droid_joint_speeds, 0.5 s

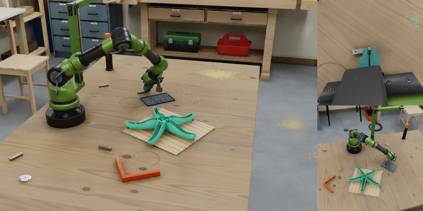R joints -1 56 50 98 -17 53 -110, 267 359 26, -43 42 -80, 70 71 0, 6. Camera 788 -1380 809, -23 87 -44, 97 25 -1

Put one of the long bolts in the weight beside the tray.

[-0.01, 0.01, -0.01, 0.00, 0.00, -0.02, 0.00, 1.00]
